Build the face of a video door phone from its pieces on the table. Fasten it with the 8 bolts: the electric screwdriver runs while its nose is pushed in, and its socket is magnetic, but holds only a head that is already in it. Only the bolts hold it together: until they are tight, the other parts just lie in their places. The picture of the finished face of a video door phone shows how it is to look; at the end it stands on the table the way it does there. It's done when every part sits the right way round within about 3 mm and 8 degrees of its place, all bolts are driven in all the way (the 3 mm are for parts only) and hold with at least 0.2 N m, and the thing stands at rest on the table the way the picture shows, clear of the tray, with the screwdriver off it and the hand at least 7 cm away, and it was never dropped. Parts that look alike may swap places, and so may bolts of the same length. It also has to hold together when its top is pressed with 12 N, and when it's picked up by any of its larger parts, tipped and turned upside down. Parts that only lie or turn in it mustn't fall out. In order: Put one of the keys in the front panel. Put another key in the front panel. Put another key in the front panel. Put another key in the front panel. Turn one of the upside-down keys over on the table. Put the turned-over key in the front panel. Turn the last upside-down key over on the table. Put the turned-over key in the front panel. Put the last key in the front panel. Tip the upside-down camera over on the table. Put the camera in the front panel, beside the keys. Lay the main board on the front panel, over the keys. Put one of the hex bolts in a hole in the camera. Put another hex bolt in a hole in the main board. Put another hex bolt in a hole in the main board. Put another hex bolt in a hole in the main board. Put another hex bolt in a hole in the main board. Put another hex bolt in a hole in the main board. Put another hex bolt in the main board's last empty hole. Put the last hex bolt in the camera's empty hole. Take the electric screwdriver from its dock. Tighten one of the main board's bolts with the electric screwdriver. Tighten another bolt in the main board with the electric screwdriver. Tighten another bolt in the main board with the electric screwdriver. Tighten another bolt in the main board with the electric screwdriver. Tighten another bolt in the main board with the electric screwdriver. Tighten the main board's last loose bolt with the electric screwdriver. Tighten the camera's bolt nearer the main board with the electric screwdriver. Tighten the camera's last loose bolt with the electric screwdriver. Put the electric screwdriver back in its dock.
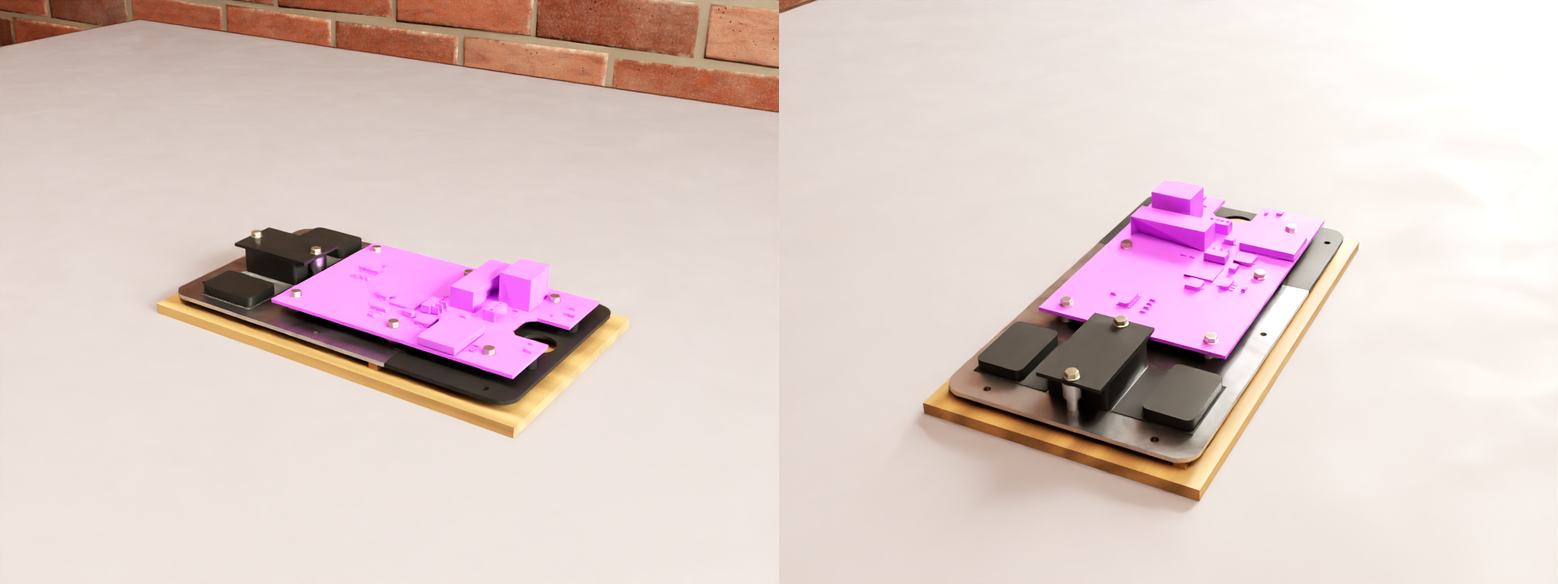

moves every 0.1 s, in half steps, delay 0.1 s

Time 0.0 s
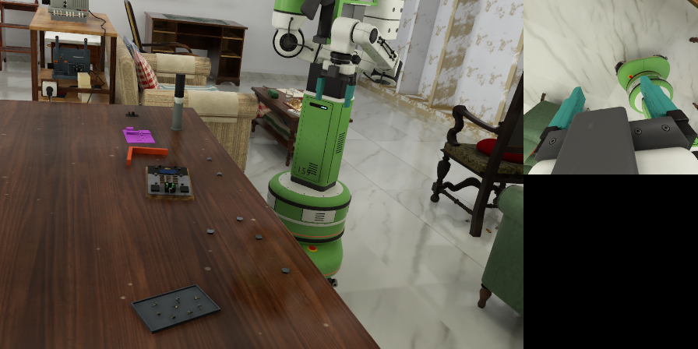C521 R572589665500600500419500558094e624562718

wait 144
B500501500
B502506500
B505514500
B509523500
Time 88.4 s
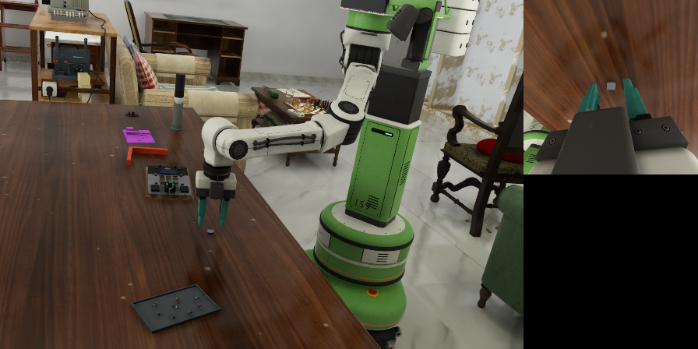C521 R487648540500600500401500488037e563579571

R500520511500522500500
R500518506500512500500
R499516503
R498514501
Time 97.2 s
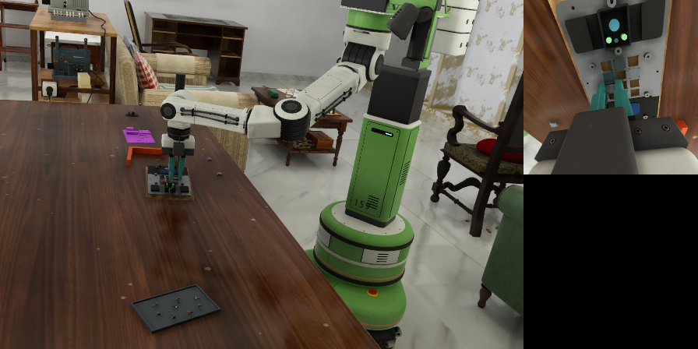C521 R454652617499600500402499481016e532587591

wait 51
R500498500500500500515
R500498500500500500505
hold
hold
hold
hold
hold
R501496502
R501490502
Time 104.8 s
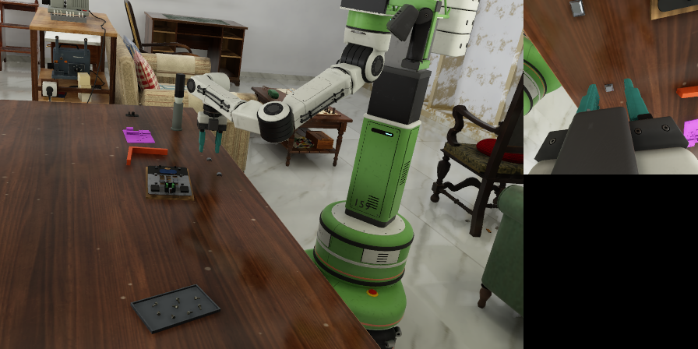C521 R474646671499600500402499481044e522594605

hold
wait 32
R500500500
Re500490500
hold
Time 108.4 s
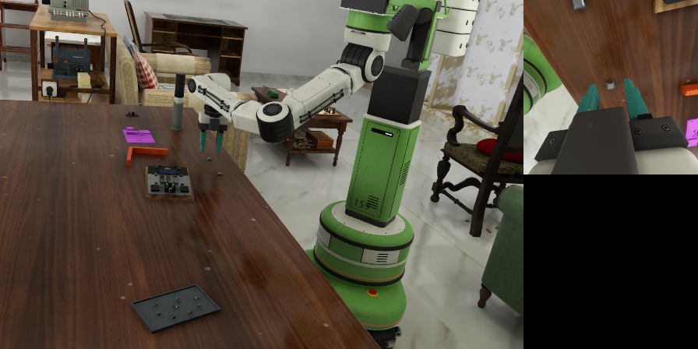C521 R475646673499600500402499481044e522594605

R500500500e503486503
Re506484504
R500500500e509480505
Re509480505
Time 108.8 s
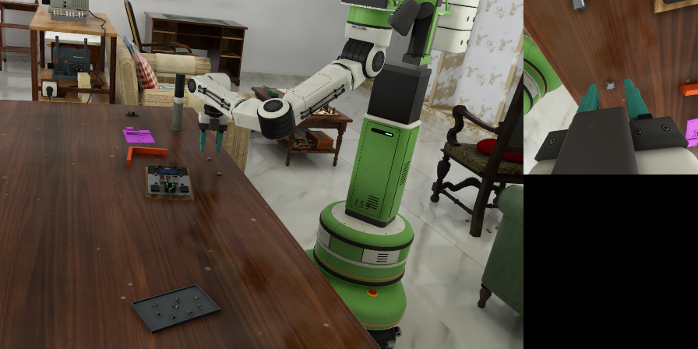C521 R475646673499600500402499481044e523591605

Re509478505
Re509476505
Re509476507
Re508474508
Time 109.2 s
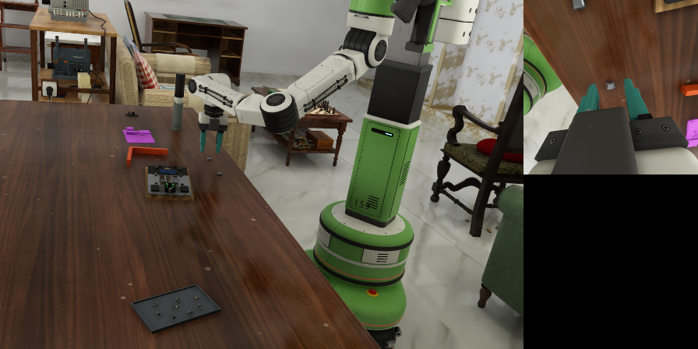C521 R475647673499600500402499481044e525586607

R500500500500500500500e508474508
Re508476508
Re507478506
R500498500
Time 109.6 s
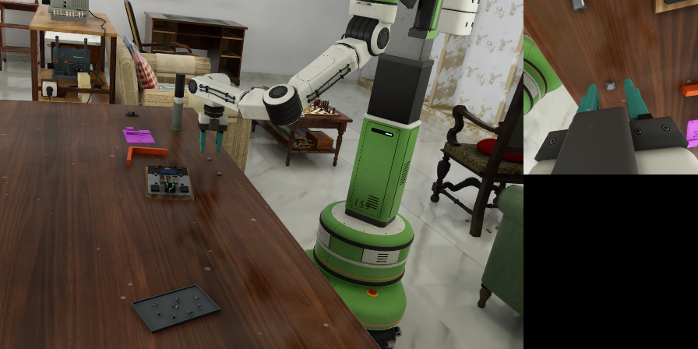C521 R475647673500600500402500481044e526581608

Re504484505
hold
R500496500
hold
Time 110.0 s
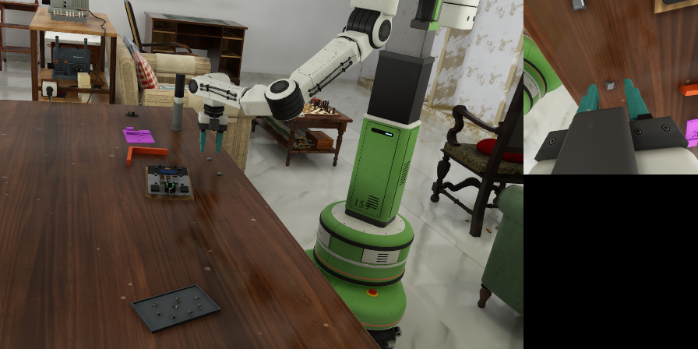C521 R475646673500600500402499481044e527577609

hold
hold
hold
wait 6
R501500502503500501500
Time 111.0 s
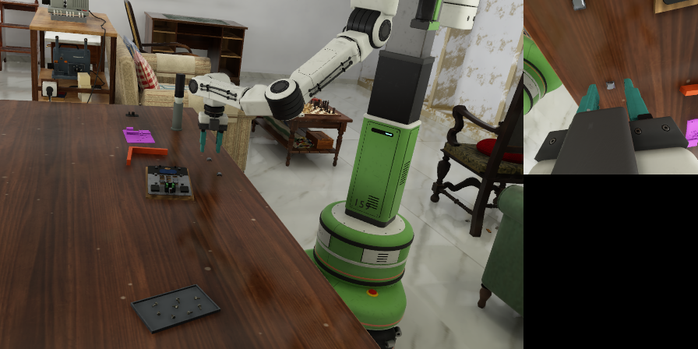C521 R475646673500600500402500481044e527578609

R501500502509500501500
R501500502519500503500
R500500504531500507500
R500502506540500507500
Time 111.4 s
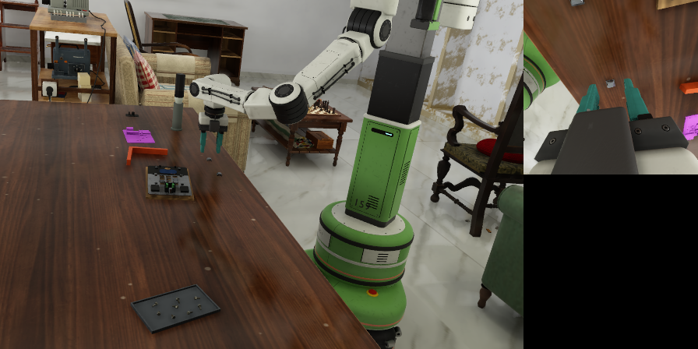C521 R475646673498600507402500481044e530579607

R500502506551500509500
R499502509557500511500e592554486
R499502507559500512500
R499506509558500510500
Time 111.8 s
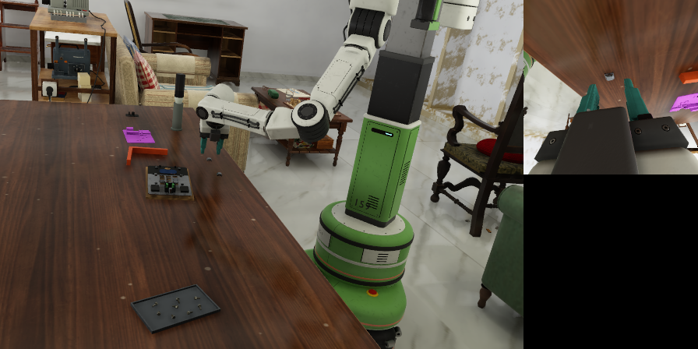C521 R475647675492591540402500481044e547589603

R499506507559500512500
R499506507557500511500
R500506506548500511500
R500506506538500508500
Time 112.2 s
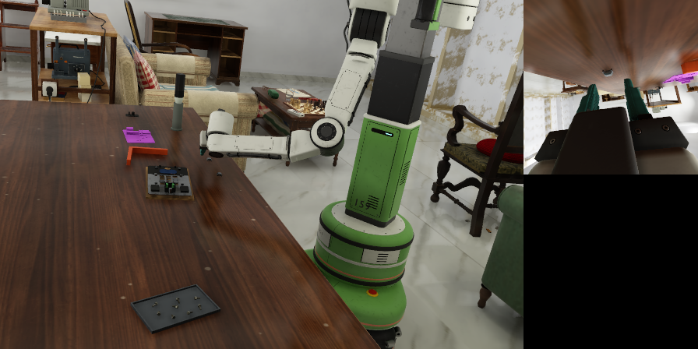C521 R475648677485562577402499481044e562601610

R502504504526500505500
R501502502516500502500
hold
hold
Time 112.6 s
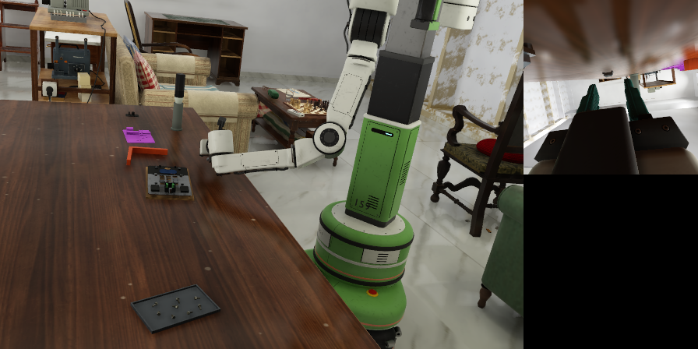C521 R475649677482547587402499480044e566606617

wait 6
R500500500500500500481
R500502500
R500504500
R499508503
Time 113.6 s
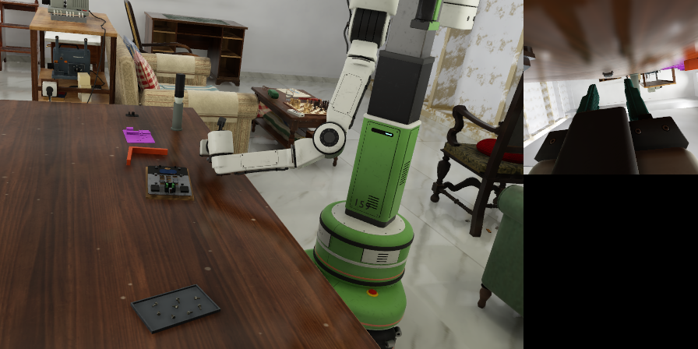C521 R475649677483547587402499481044e566606617

R499510503
R501510502
R500508500
R500508500
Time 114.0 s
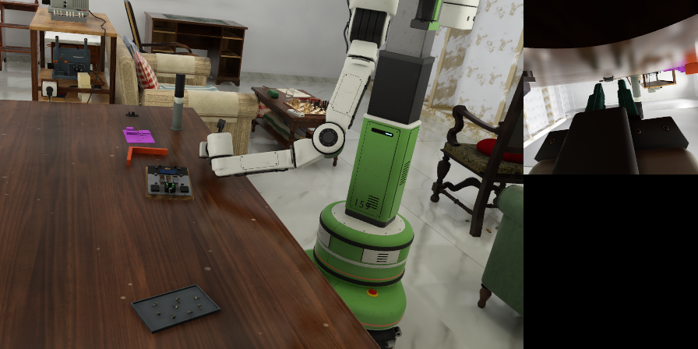C521 R475651678483547587402499481025e565606618

R500508500
R500506500
R500504500
hold
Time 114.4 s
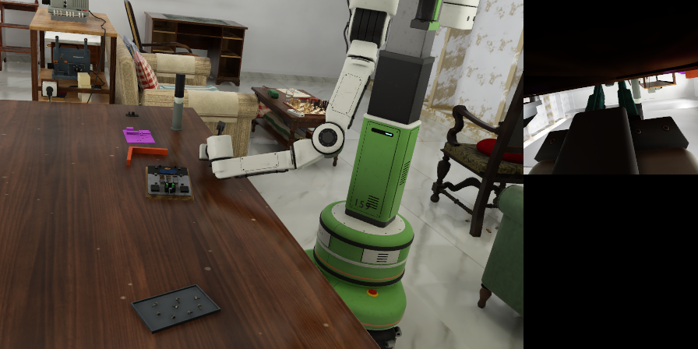C521 R475652678482547587402499481025e565606618

hold
hold
hold
hold
R501502502500500500475
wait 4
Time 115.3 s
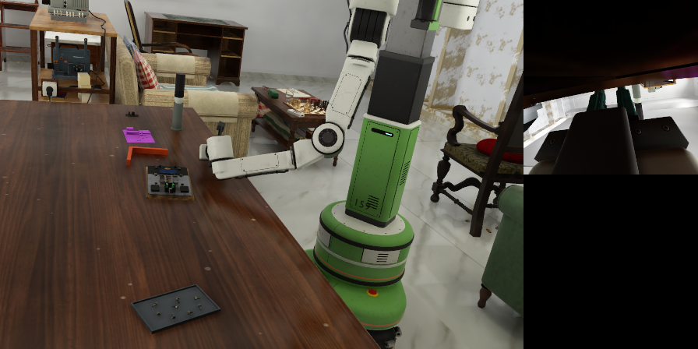C521 R475652678482546587402499481017e565606619

hold
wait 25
R501500502497500499500
R501496502
R501492502491500499500
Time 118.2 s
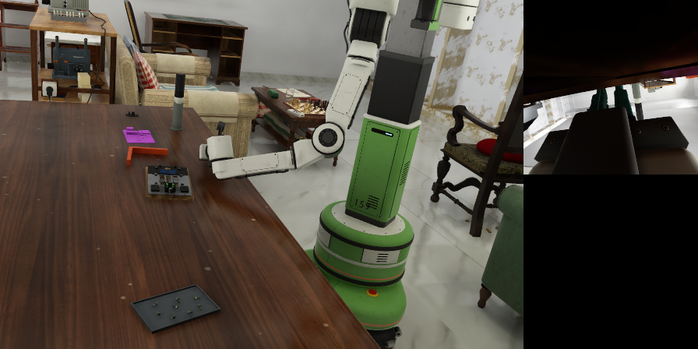C521 R475652678482547587402499480016e565606618

R500490500483500496500e494484474
R498490501472500494500
R499492503460502493500
R500494504450500490500
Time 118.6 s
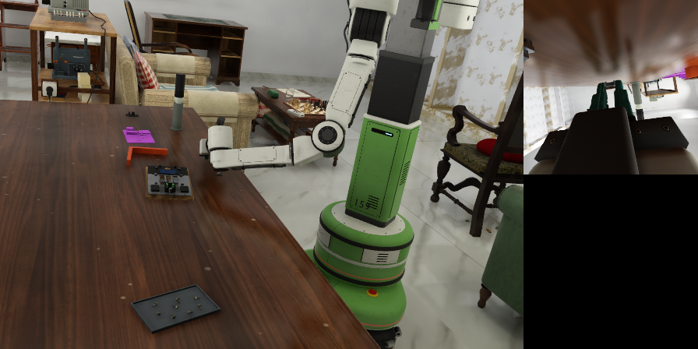C521 R475651678484555582402500481016e564604614

R500494504443500489500
R500496504442500490500
R500498504442500490500
R500500504441500488500
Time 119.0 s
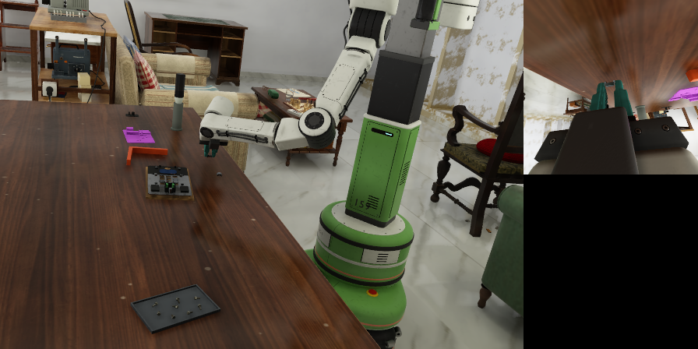C521 R475650679490585552402500481016e551593605

R499498507439500488500e389438529
R499500507440500490500
R499500507442500490500
R499502507441500488500
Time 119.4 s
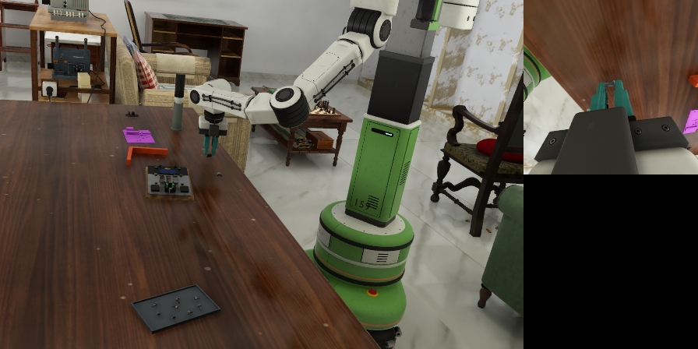C521 R474651679497599510402499482016e529581611

R498502505441500488500
R500504506443500489500e432466608
R500506506446500490500
R500506506456500492500
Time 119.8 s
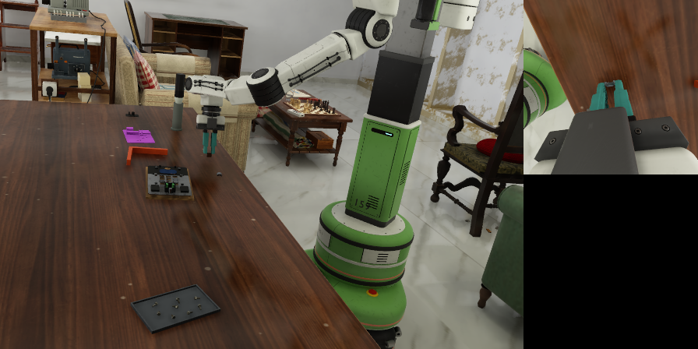C521 R474651680507595468402501481016e512573631

R500508504467500494500
R501508502480502498500
R501508502488502498500
R500506500
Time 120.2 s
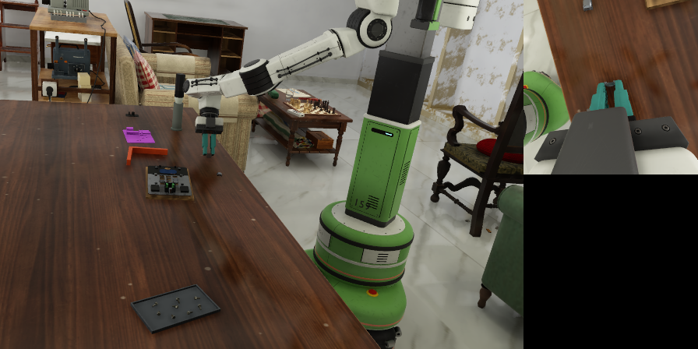C521 R474653681511583445402500482016e507571648

R500506500
hold
hold
hold
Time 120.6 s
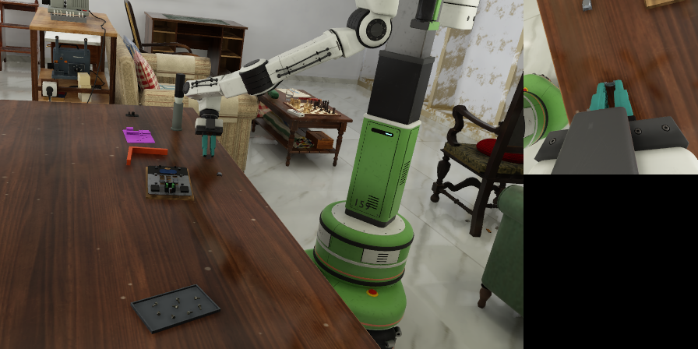C521 R474654681511582443402500482016e507572650

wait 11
R500500500500500500515
hold
hold
hold
hold
hold
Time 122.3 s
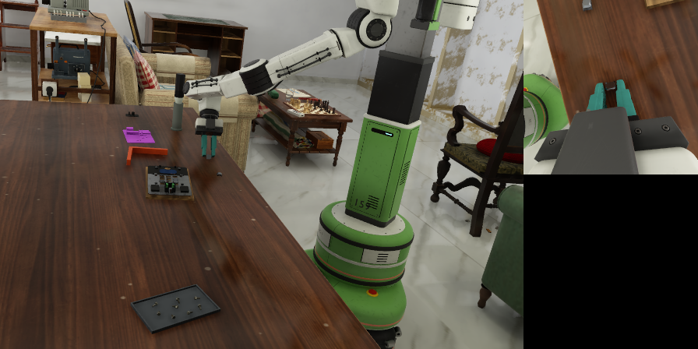C521 R474654681511582444402501482026e507572650

R500498500
R500494500
R500490500503500501500
R499486498509500501500
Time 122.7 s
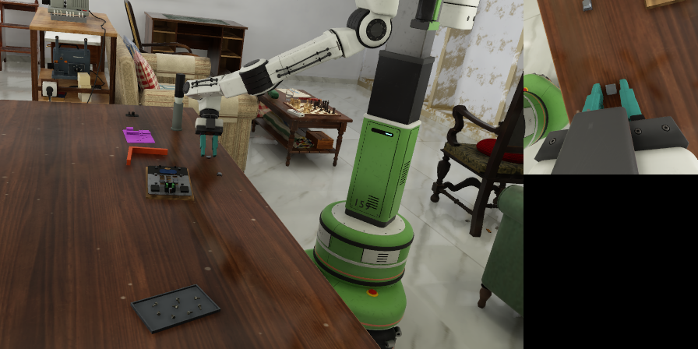C521 R474654681511582444402500482031e507572650

R501484497519500503500
R502484495528498506500
R502488495538498508513e523504408
R501492493550500510500
